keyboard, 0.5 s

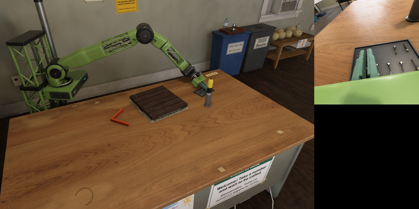R 398 865 1482, 65 40 -65, -70 0 -71, 6. Base. Camera 876, 0 56 83, 100 1 0

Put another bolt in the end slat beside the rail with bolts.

> a6 r27 s3 i1 j1 x6
